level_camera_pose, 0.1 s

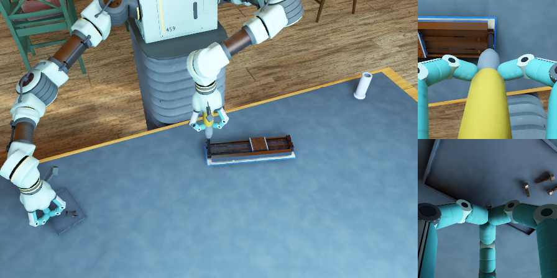R -492 972 581, 0 100 0, 67 0 -74, 1, tips 0 -7 132, 6 5 132, -9 5 130. L -1 819 820, 5 100 -1, -80 4 -59, 24, tips 0 21 131, 16 -10 132, -18 -11 131. Base. Camera 986, 0 73 68, 100 0 0
R377743395500600500567500426001t500500500i500500500m500500500 L500705455505600499420504441024t500500500i500500500m500500500 B500500500

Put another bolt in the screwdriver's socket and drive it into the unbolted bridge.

R377739395500600500567500426000t500504499i496496498m501499499 L500706455505600499420504441010t501486491i480513483m515510488
